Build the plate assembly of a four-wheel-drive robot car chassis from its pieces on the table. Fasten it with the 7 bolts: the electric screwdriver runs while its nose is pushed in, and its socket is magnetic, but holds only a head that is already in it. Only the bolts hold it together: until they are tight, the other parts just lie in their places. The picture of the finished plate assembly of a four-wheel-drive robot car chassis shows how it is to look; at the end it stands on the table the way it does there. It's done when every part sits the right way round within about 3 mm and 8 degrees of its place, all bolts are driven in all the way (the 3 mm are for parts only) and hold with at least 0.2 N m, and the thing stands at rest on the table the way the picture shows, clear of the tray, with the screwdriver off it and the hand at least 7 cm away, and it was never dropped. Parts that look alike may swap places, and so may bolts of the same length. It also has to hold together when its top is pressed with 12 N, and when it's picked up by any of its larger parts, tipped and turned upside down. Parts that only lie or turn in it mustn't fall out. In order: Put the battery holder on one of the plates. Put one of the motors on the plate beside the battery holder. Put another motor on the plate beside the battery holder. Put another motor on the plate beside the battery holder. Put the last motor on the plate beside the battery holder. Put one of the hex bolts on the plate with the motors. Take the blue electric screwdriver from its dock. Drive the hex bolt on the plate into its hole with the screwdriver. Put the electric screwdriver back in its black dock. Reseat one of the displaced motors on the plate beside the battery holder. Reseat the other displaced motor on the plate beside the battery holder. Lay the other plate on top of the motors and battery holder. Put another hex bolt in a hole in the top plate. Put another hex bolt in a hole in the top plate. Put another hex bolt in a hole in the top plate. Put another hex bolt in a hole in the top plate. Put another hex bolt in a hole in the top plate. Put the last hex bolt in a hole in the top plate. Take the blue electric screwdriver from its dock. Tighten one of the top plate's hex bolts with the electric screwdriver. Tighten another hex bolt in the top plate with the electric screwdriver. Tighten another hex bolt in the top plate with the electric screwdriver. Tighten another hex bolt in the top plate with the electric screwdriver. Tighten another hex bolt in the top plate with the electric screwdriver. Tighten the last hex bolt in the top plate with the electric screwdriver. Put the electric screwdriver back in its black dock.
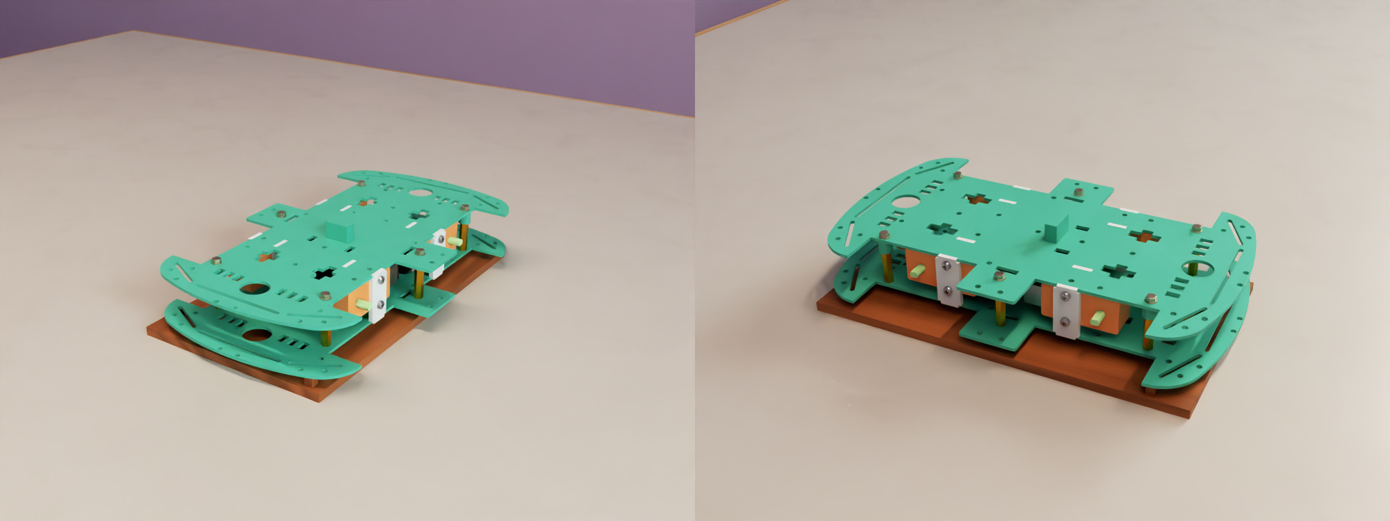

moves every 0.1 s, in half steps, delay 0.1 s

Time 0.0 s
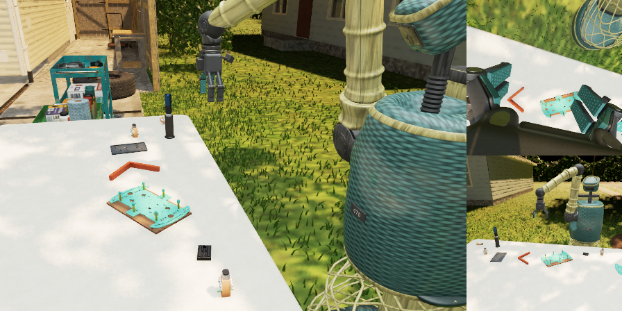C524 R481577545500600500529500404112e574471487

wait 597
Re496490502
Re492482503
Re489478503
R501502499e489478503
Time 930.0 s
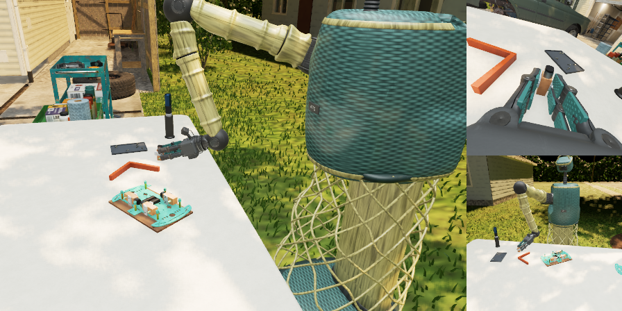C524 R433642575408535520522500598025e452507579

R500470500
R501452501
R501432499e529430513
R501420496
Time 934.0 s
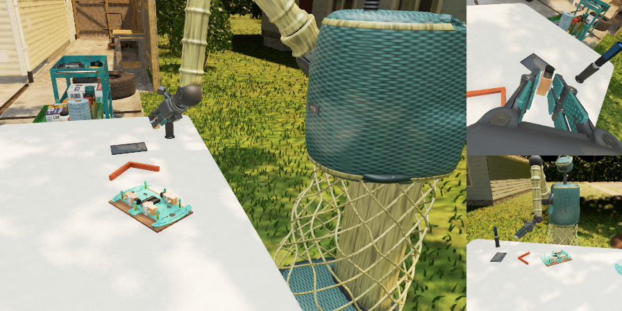C524 R428607573443560556570500572025e486456556

R498500493491524492500e512496481
R498500493491524492500e509496487
R498500490491524492500e505498491
R499500489490526493500e503498497
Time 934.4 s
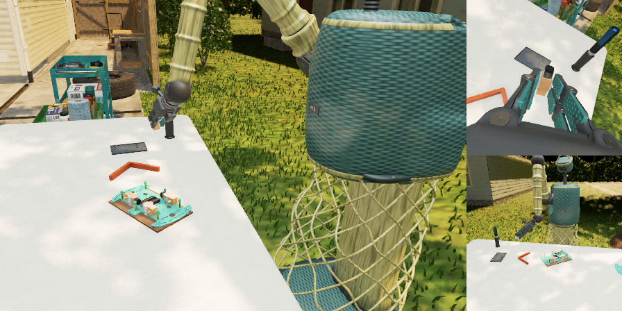C524 R427607572457567561581500558025e488455553

R499500489490528493500e500500503
R499500489488528492500e498500509
R501500487485530492500e495500514
R502500486484536494500e491502524
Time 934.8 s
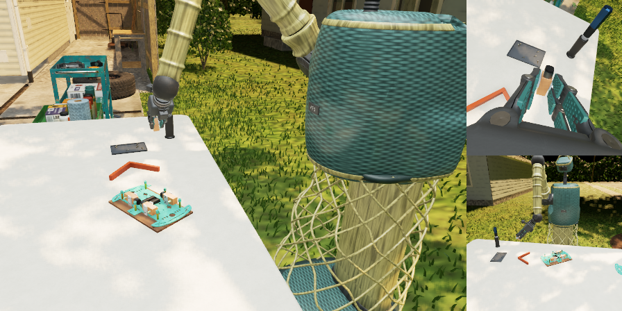C524 R427607569474574562592500539025e487455554

R503500481483540495500
R502502477480546495500e479508556
R503502473476552497500
R504502474476552497500e473516583
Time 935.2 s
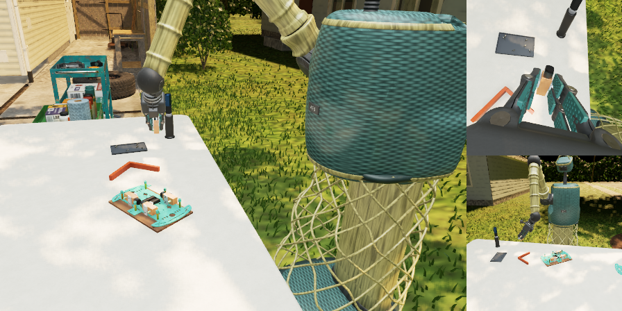C524 R428608564496583555600500506025e483456564

R504500474479548500500e475518593
R505500477479544502500e477522593
R503500476480544504500e480522593
R504500474482544505500e483526593
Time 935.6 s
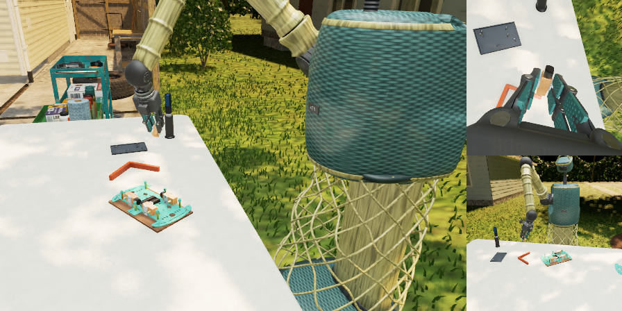C524 R429608559512591540596500472025e479461583

R504500471482546508500e484528591
R506502470482546508500e489530590
R506502470482548511500e491532590
R506502467484550512500e495532582
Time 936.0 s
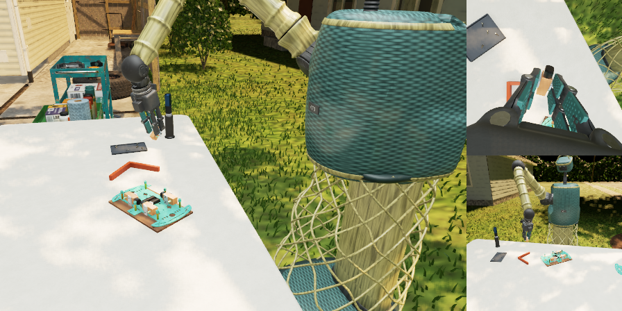C524 R430608552517596523581500441025e476467602

R505500464482548514500e499528572
R505498464485546513500e501522558
R505498464489544515500e502516545
R507498466489542515500e501512531
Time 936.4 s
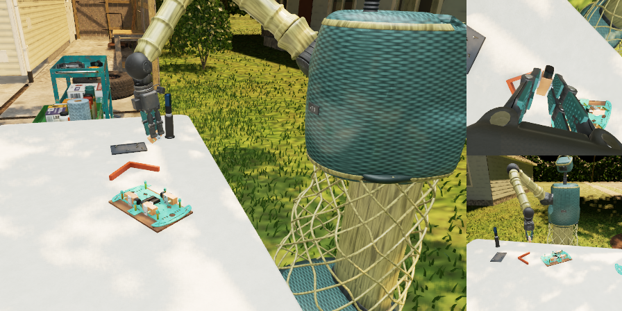C524 R430608545512599508556500417025e476472614

R507500466491540516500e504504520
R505498464492538515500e502500507
R505498464494534513500e501496496
R504498466496534513500e502490486
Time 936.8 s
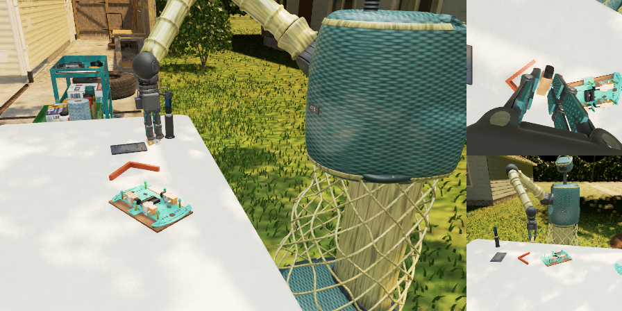C524 R431608537502600500530499405025e477472616

R506498467496532513500e503484476
R506496467496530513500e506480467
R507496466499530513500e505476459
R508498467501530511500
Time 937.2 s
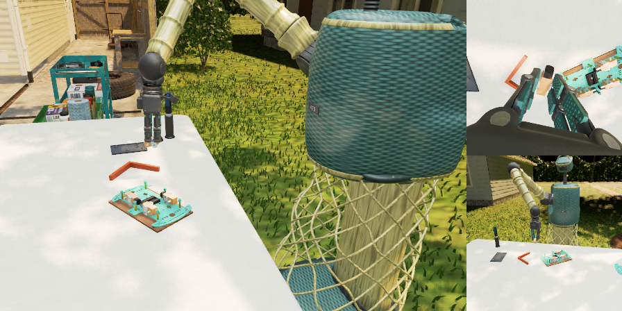C524 R433608530492600499507500400025e477468609

R506496467501528511500e507472444
R507496466501526511500
R507496466501526511500e511474437
R506496467501524511500
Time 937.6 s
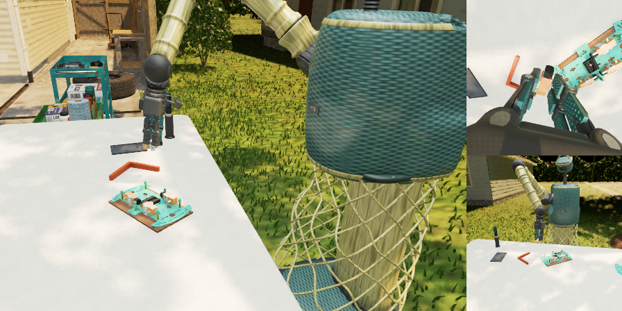C524 R434607523484599502486500401025e479462595

R506496470500522508500
R504496471502520507500
R504496471502520507500
R506496473502518507500
